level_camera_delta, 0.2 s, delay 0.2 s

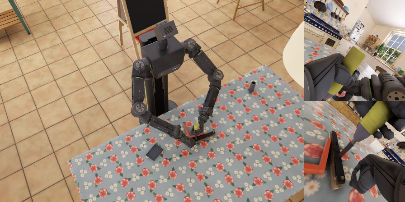R 174 1719 878, 14 99 -4, 94 -14 -32, 0, tips 14 34 90, 16 42 91, 5 38 53, -9 36 47, -19 35 43. L 174 1575 908, -89 21 -40, -39 10 91, 0, tips 14 -39 99, 18 -43 105, 5 -34 100, -10 -38 103, -23 -42 90. Base. Camera 2513, -5 80 60, 100 6 0

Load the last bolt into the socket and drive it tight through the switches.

R500500500500500500501t501505498i501496498m500500500r500500500l500500500 L500505501500500499500t505477486i498526486m500502499r500500500l500501500 B500500500
